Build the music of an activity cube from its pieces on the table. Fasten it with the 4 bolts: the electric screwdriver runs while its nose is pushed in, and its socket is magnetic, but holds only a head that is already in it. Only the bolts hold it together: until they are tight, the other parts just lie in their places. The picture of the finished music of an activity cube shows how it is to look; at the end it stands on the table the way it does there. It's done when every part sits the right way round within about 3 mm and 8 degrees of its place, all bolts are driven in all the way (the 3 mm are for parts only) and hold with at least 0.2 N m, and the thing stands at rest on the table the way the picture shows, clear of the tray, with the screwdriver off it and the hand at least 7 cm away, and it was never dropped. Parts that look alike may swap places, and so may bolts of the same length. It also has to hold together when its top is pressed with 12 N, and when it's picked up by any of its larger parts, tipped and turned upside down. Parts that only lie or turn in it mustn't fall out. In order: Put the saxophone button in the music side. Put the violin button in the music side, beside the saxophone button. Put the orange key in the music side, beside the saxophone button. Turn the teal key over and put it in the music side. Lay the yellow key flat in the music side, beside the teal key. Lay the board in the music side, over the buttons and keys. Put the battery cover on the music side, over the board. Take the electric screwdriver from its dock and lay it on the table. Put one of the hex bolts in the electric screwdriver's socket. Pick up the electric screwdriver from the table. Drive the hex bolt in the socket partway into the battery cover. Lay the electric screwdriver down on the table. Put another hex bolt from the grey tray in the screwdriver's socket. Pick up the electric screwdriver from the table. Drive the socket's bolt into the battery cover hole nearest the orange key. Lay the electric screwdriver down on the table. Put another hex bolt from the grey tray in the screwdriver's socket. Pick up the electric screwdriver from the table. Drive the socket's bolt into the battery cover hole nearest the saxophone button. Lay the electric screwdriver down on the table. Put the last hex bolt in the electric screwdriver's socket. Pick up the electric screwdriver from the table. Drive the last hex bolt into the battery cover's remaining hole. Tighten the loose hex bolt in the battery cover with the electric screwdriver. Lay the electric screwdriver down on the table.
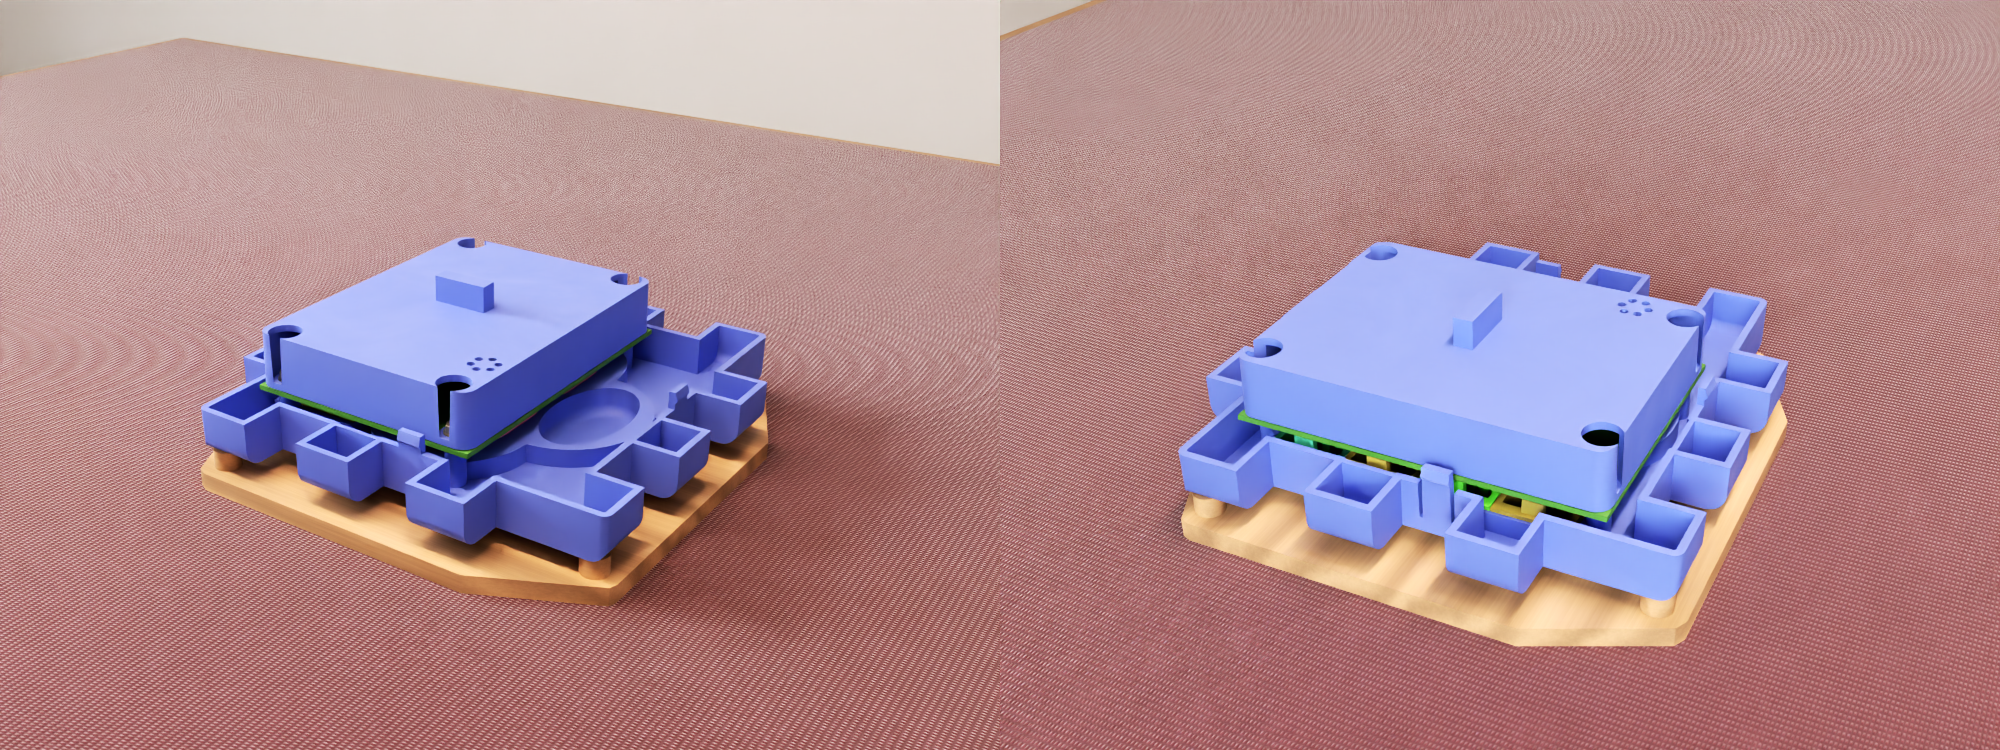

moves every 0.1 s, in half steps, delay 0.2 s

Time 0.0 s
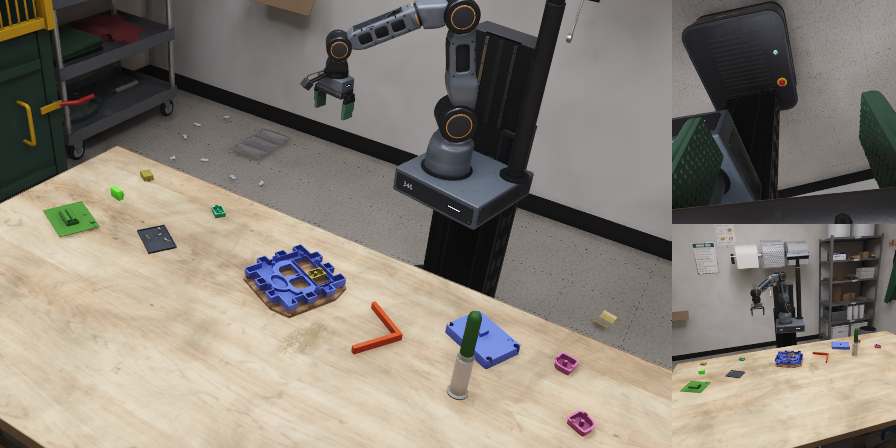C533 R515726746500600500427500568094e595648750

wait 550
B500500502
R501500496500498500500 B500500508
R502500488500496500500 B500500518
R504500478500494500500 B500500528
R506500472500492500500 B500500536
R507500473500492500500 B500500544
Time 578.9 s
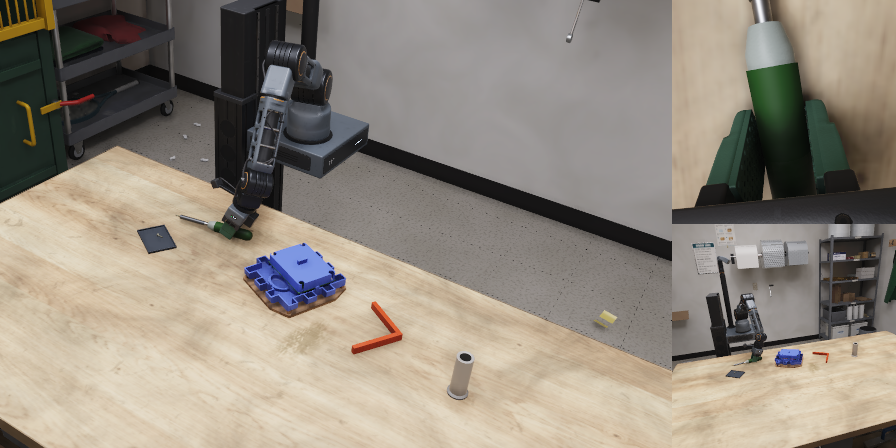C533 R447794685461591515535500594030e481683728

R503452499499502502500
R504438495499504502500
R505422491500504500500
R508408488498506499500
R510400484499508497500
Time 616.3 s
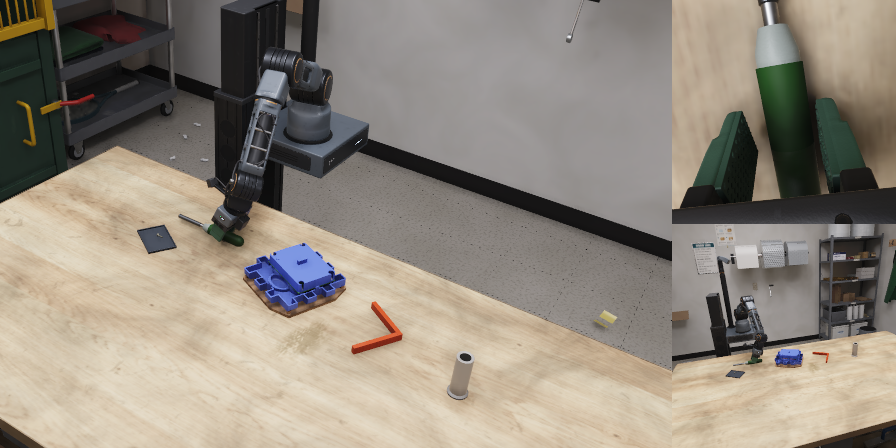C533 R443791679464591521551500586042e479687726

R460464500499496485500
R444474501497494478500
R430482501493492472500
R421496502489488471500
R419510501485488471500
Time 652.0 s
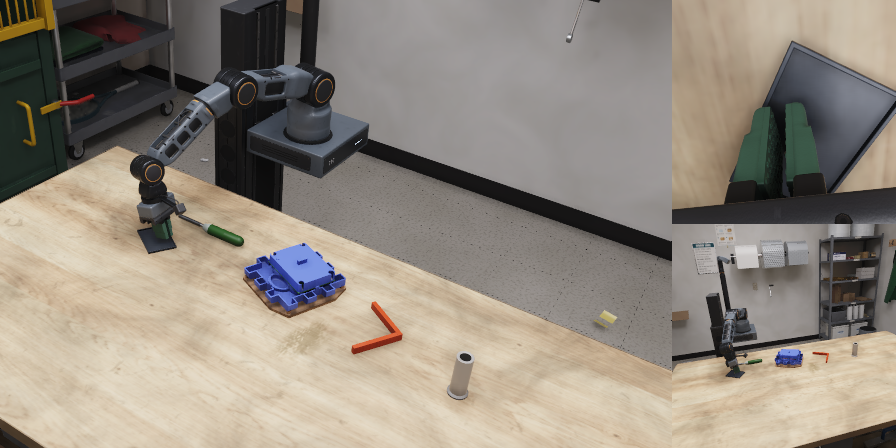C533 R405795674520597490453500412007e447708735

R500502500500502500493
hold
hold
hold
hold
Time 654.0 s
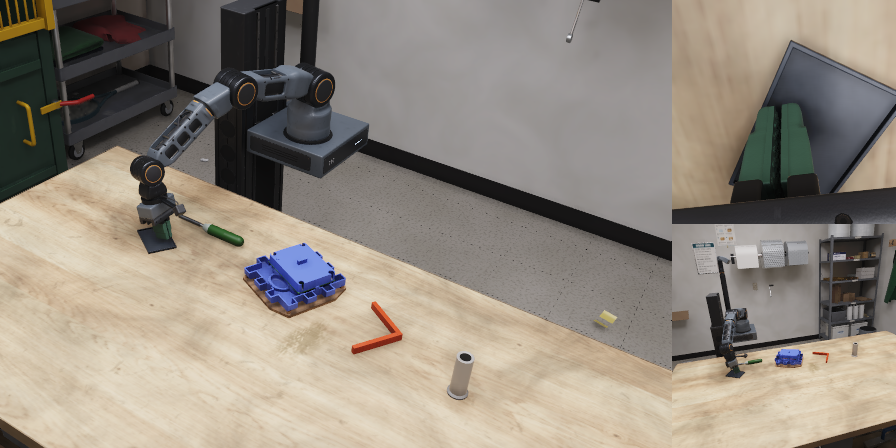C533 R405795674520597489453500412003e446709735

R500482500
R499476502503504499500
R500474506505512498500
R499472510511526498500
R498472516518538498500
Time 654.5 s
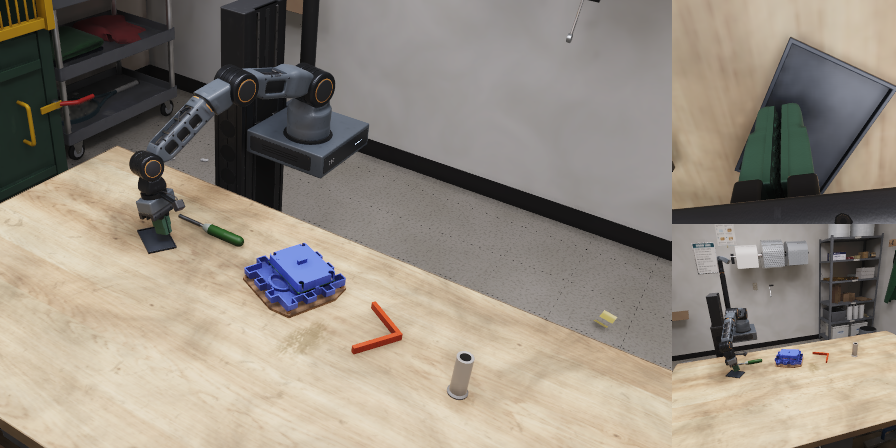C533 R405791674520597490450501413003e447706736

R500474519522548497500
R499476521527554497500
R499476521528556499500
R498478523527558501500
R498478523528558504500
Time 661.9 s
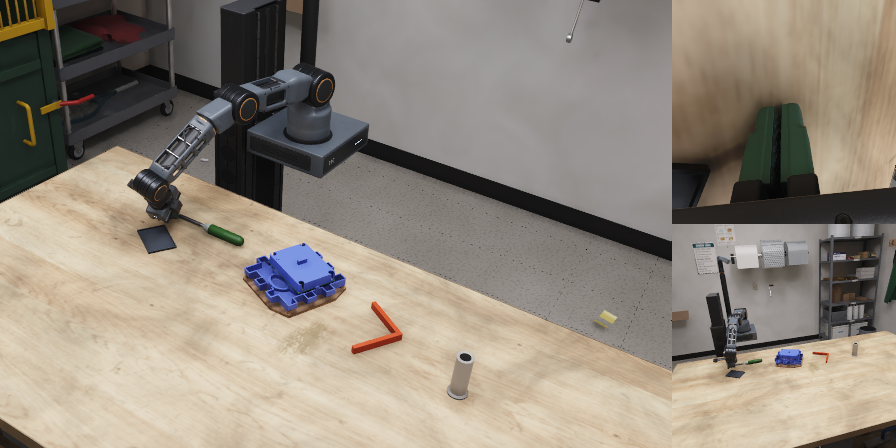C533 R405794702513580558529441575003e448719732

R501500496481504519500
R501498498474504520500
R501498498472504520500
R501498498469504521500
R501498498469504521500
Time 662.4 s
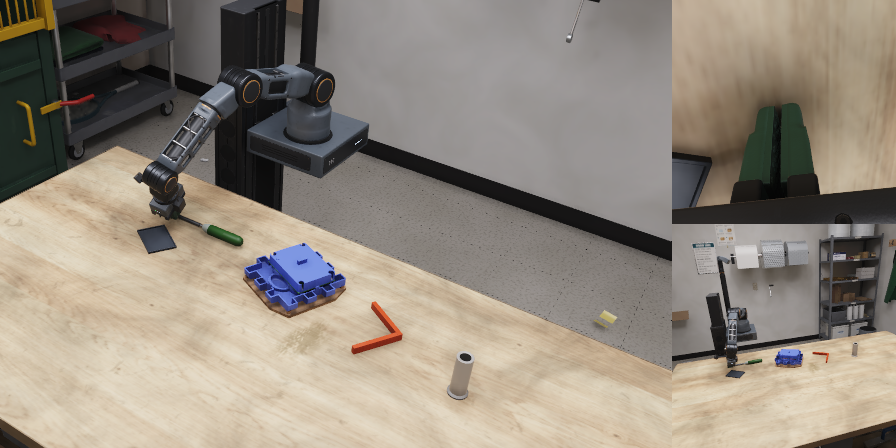C533 R405794702504588548538455580003e450706733

R503496499472504520500
R503496499472504520500
R501498498471504522500
R501498498472502520500
R501498498470502519500
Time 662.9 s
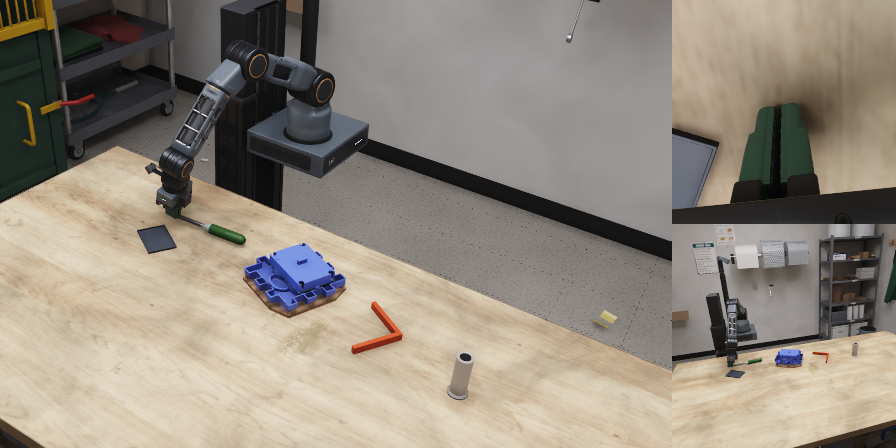C533 R406794701485597520548489587003e453689739

R501500498470502519500
R501498498474500518500
R501498498481500517500
R503498497492498512500
R505498498500498511500
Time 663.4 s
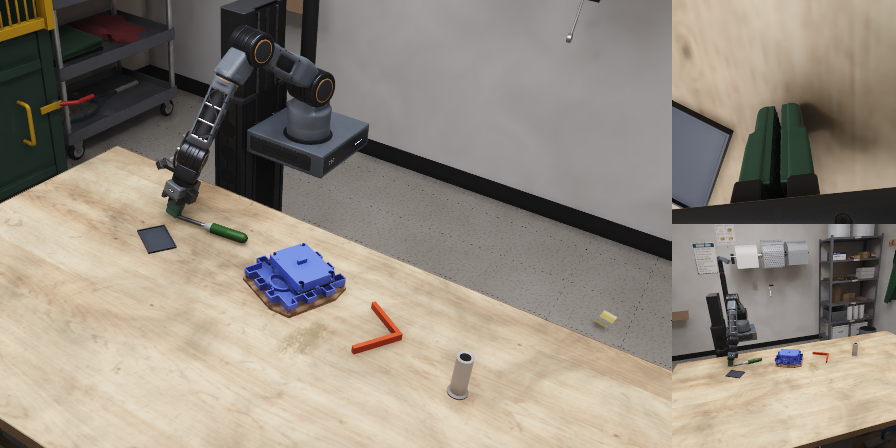C533 R406793701467594496548520586003e456681743

R505498498504496508500
R503498497504496508500
hold
R501500498
hold
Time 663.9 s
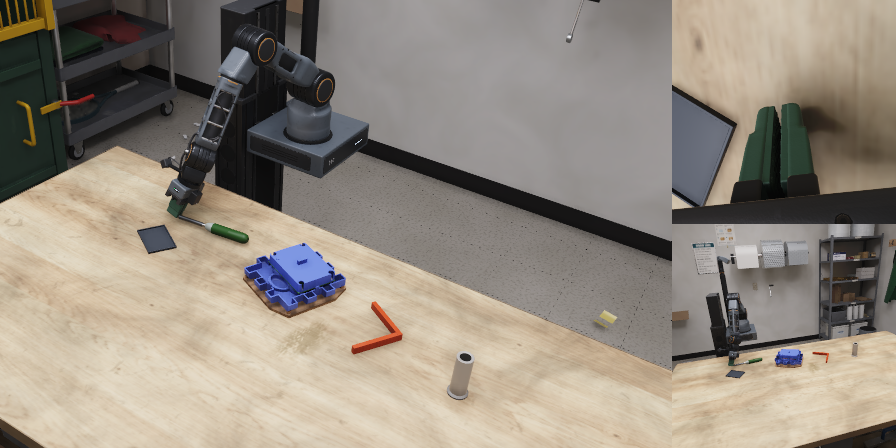C533 R406793701460592494544524587003e458679743

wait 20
R501500498500500500514
R501500498500500500507
hold
R502500501
hold
hold
hold
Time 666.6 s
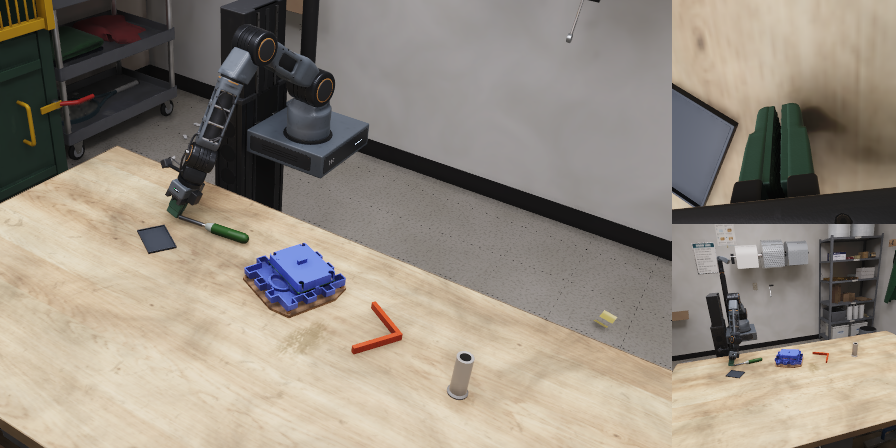C533 R406793700459591494543525587003e459679743

hold
hold
hold
hold
hold
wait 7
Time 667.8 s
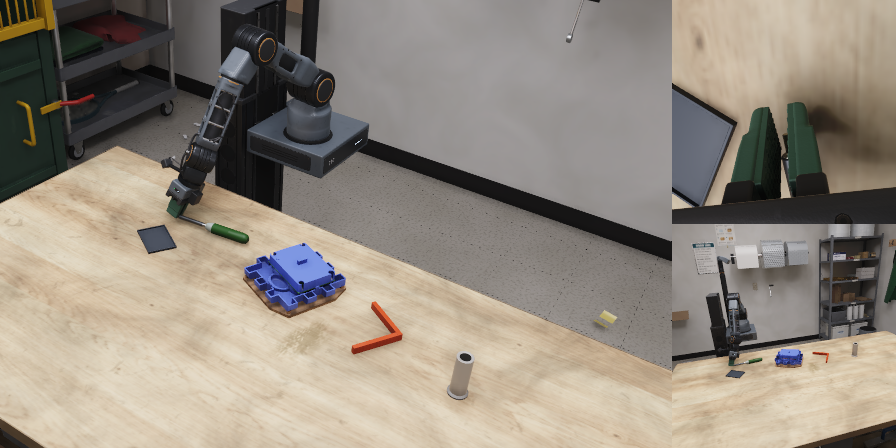C533 R406793700459591495543524587009e459679743

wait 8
R500496500
R502492501
R508482501
R515474499502500501537
R526464492504500499500
R537458486506500500500
R551458476511500500500
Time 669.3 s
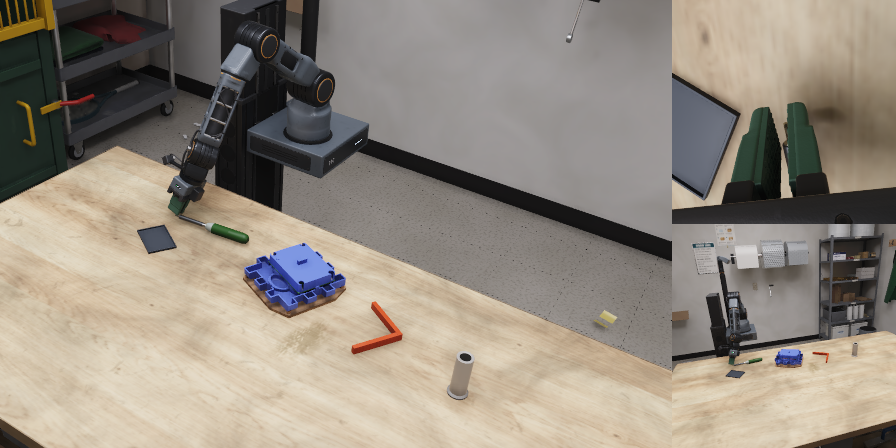C533 R408789700459591495543524587009e461676744

R565466468513500498500
R574478460513500498500
R578490460515500499500
R578498460516498497500
R578506460516498497500
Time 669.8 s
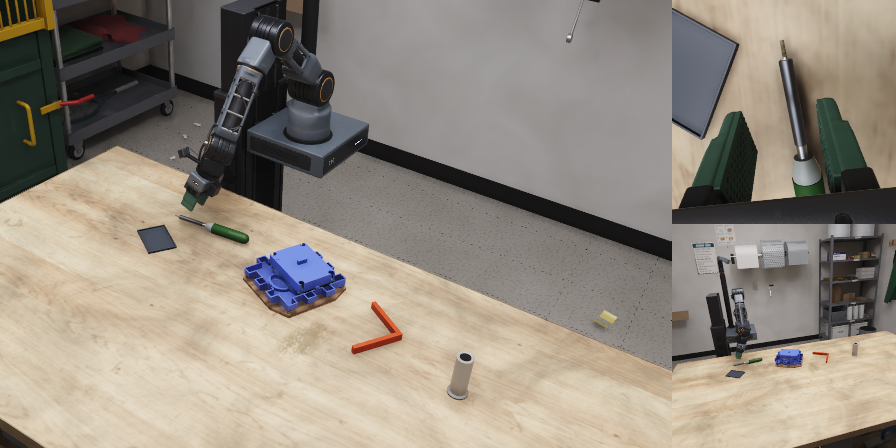C533 R423780693460592504543516589046e471672742

R570512463513500498500
R558514469511500498500
R542514479510498497500
R526512488
R513506494503500499500
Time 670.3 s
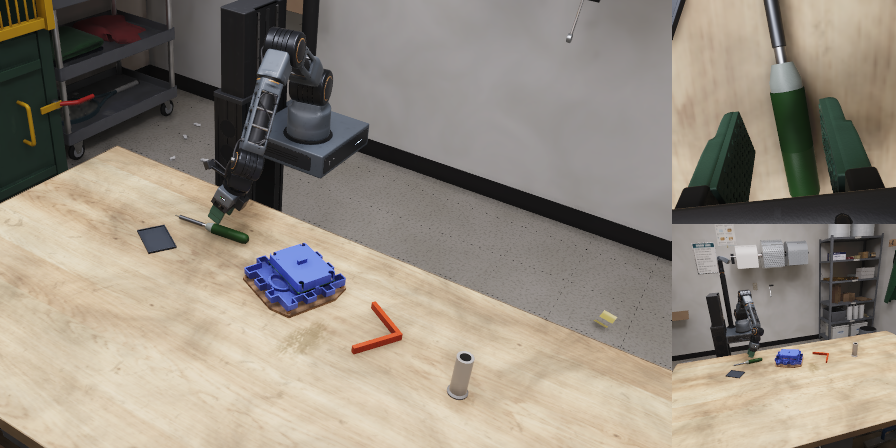C533 R441781684461591515543504590046e480676734

hold
R500500500
hold
R500500500
hold
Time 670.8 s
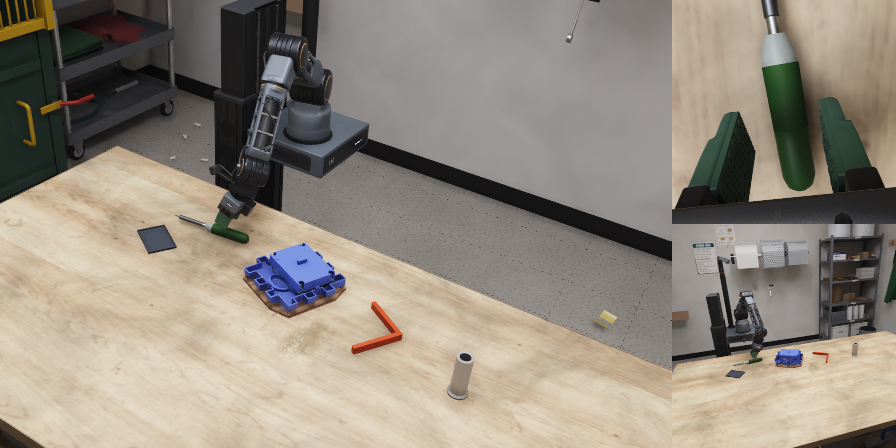C533 R446783682462591518542500591046e481679731

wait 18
R500504500500500500503
R500510500
R500516500
R500524500
R500530500500500500497
R499534502
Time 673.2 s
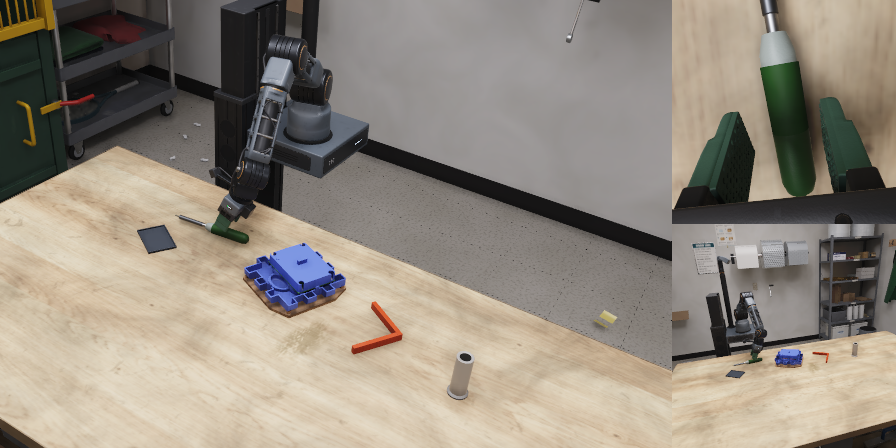C533 R446785682462591518542500591049e481680731

R500530500
R500526500
R500518500500500500505
R500514500
R500508500
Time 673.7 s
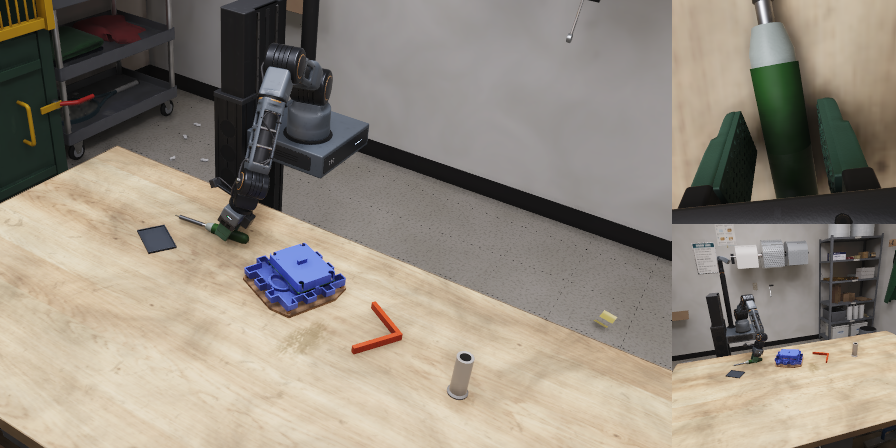C533 R446793682462591518542499591044e480685727

hold
hold
R500500500500500500460
R500500500500500500460
R500500500500500500460
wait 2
R500498500500500500466
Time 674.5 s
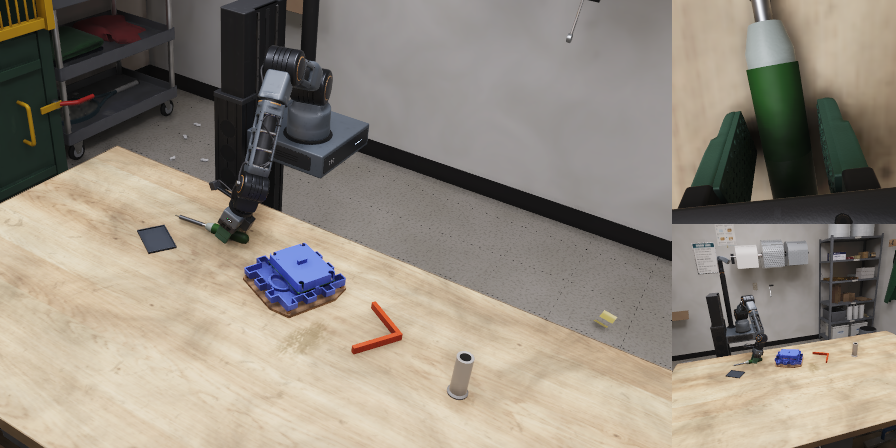C533 R446795682462591518542499591043e480686727

hold
hold
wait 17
R502494501
R502488501
R502478501
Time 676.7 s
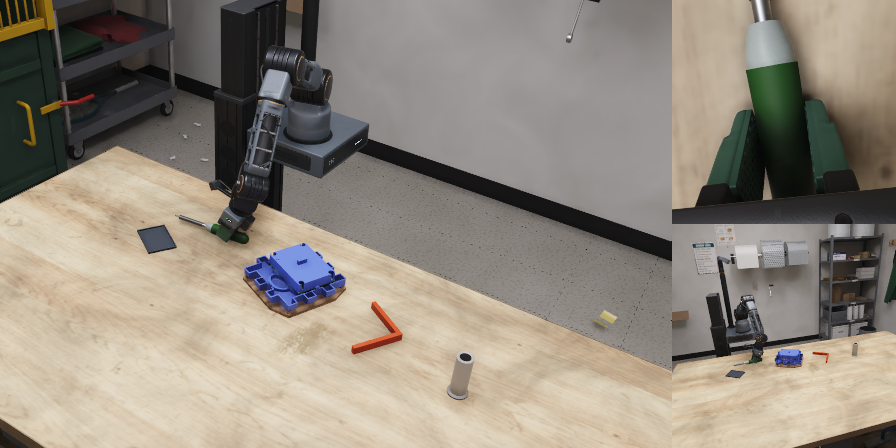C533 R446795682462591518542499591030e480686727

R504470499501500498500
R512464496502502494500
R522460493504506489500
R533456486507508481500
R542454483509508474500
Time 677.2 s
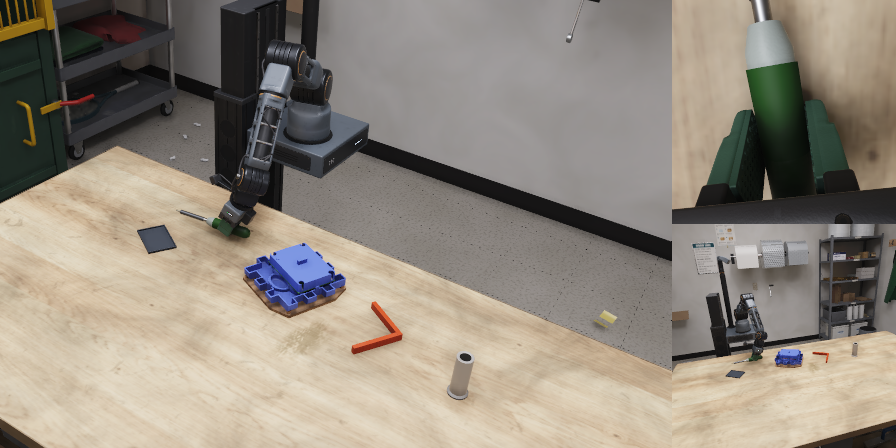C533 R447789682464592519543498590030e481682729

R550452479509506467500
R555450477509506463500
R556450475506506460500
R556450475502504458500
R557448476499502455500
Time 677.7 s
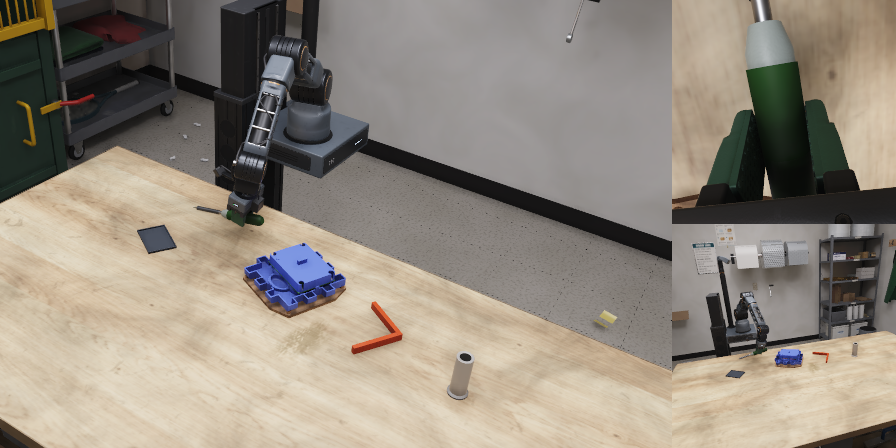C533 R459777677490596527546480587030e482680730

R557448476496498452500
R556448473490498450500
R556448473486496450500
R556446473484494450500
R556446473480494448500
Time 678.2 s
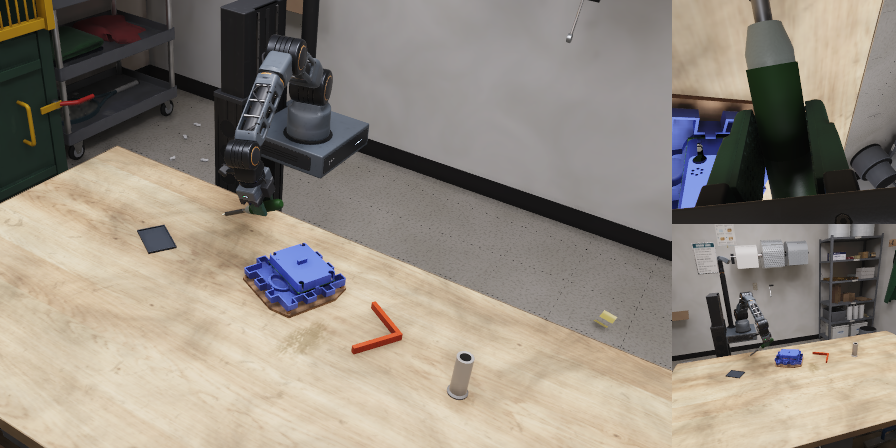C533 R474763670531592525534465587030e480680731

R556444473476494449500
R554442473471492449500
R554444473467492448500
R550448473466494452500
R545450476467494456500
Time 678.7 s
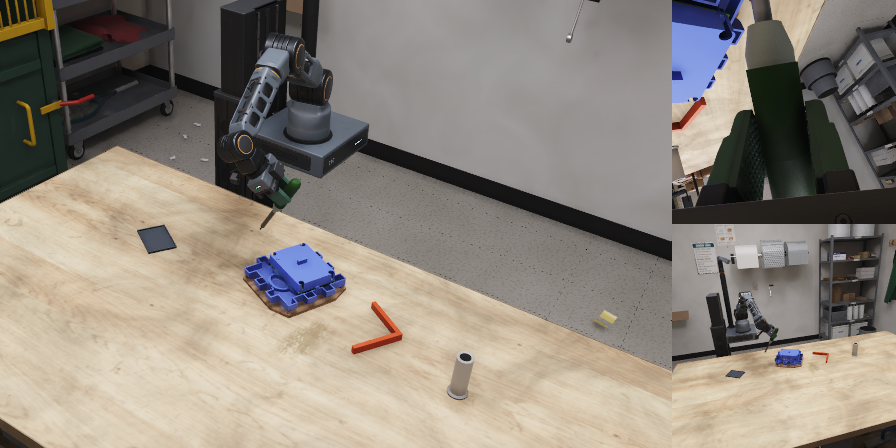C533 R488750663565575512515471595030e479679732

R537458479472496465500
R526472486481498476500
R515484493488498485500
R505492498494498494500
hold
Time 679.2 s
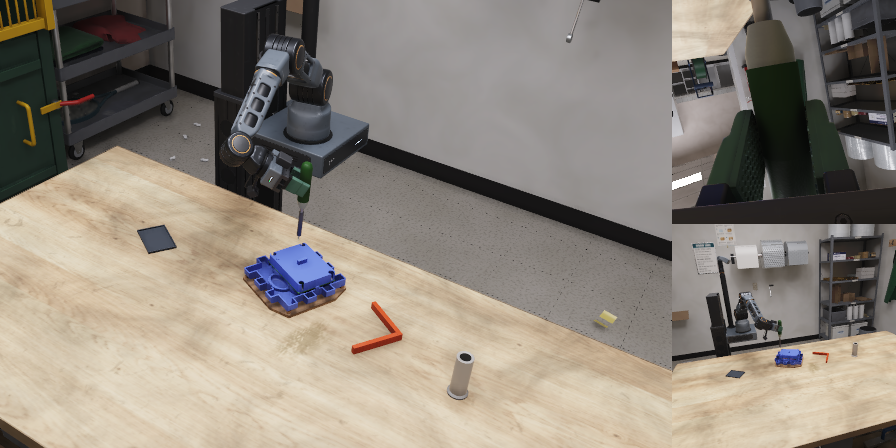C533 R501737657589545499503497600030e479680731

hold
hold
hold
hold
hold
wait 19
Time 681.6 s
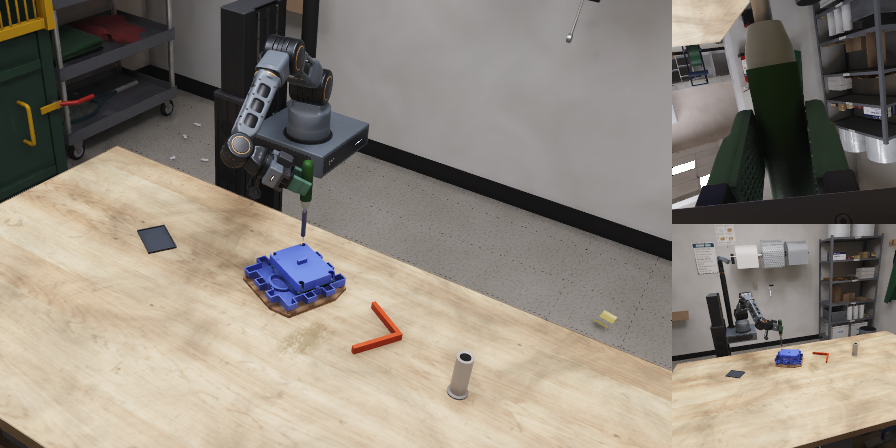C533 R501736656591542498502500600030e479680731

hold
hold
hold
hold
hold
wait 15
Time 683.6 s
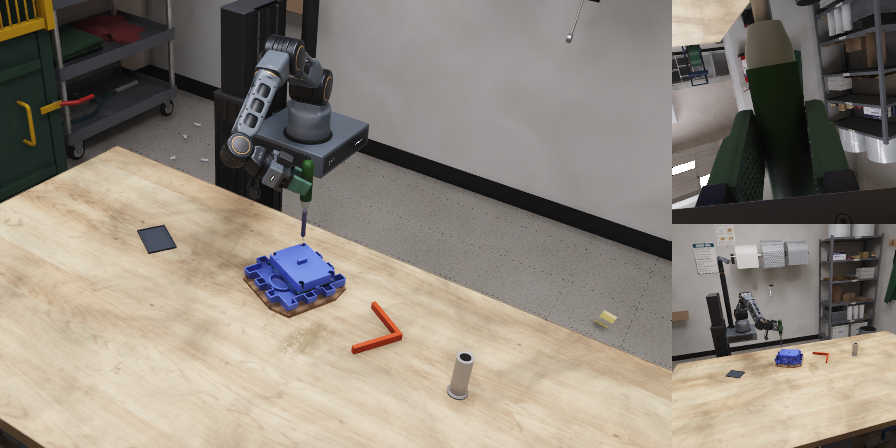C533 R501736656591542498502500600030e479680731

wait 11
R500502500
R500504500
R502508501
R502508501
R500508500
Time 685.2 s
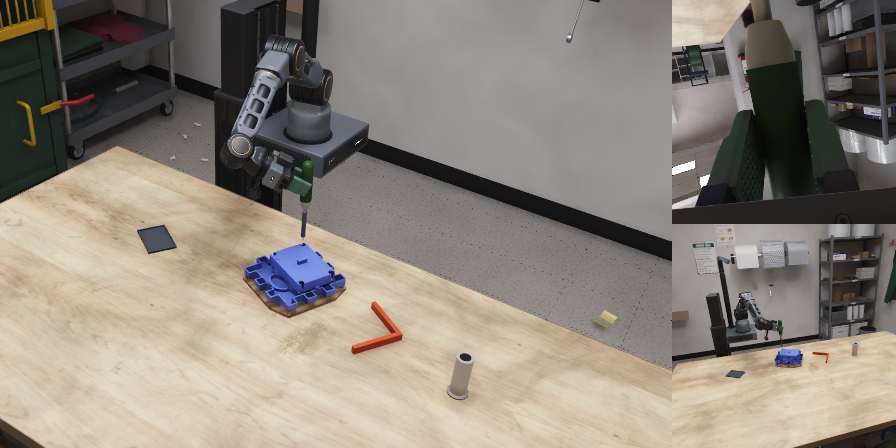C533 R501737656591542498502500600030e479680731

R500508500
R500508500
R500508500
R499508502
R499508502
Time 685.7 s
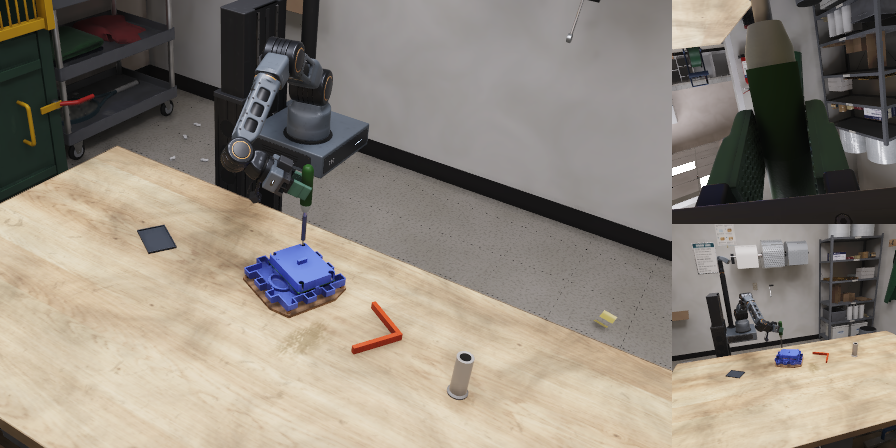C533 R502739656591542498502500600030e479681730

R500508500
R498508499
R500508500
R500508500
R500508500
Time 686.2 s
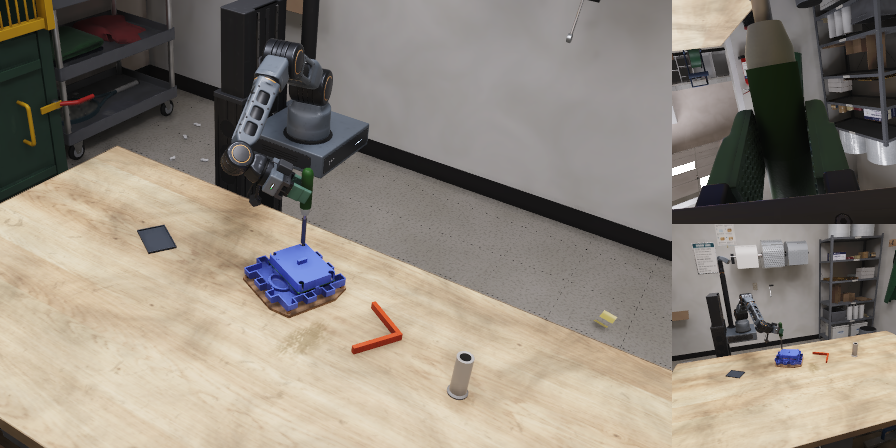C533 R501742656591542498502500600030e479682729

R500508500
R499508502
R499508502
R500508500
R500508500
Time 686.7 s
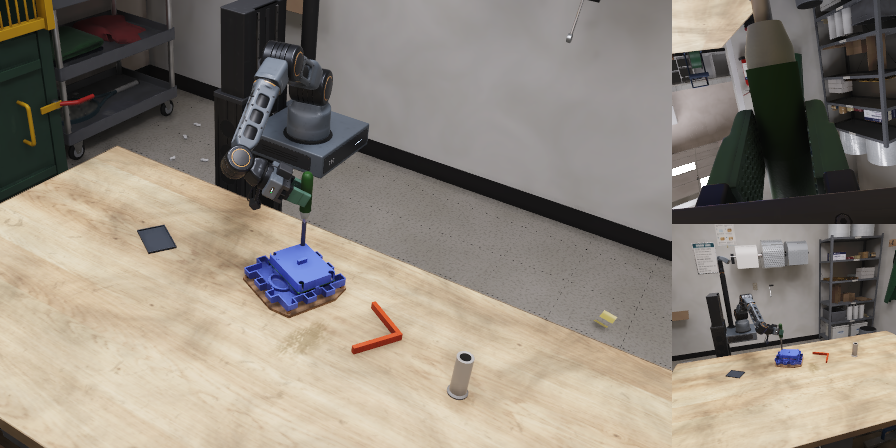C533 R501745656591542498502500600030e479683729

R500508500
R499506502
R499506502
R500498500
hold
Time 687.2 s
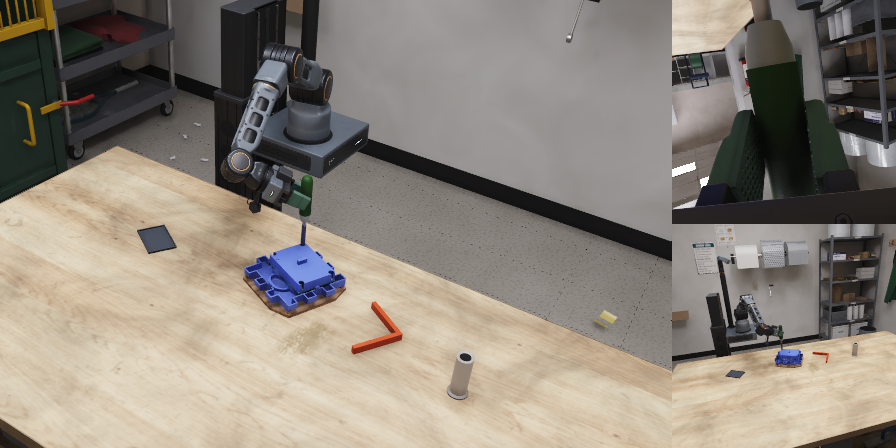C533 R501747656591542498502500600030e478685728

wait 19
R500500500
R500502500
R500504500
R500506500
R500508500
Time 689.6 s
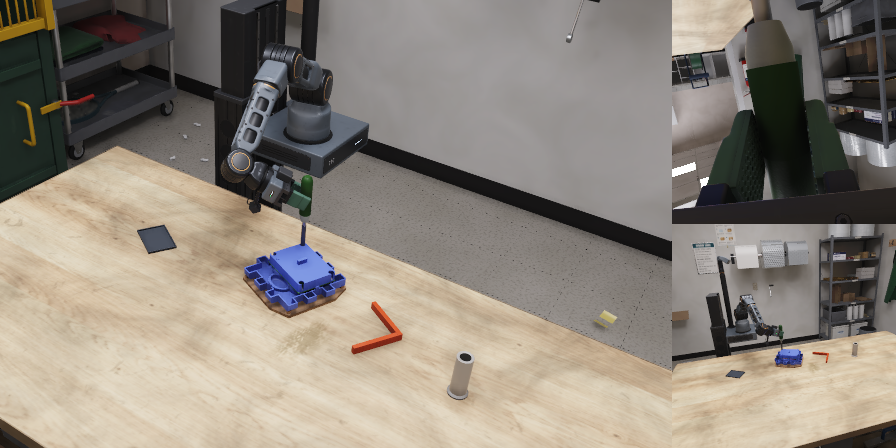C533 R501747656591542498502500600030e478685728

R500508500
R500510500
R502510501
R502510501
hold
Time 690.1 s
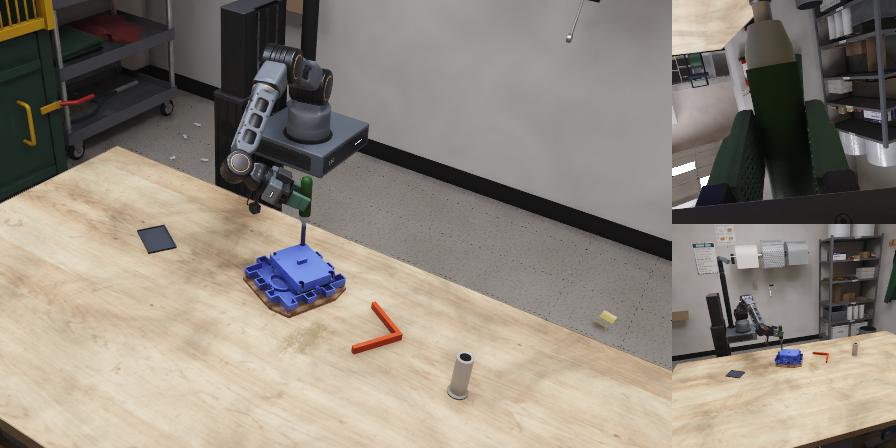C533 R501748656591542498502500600030e478685728

hold
hold
hold
hold
hold
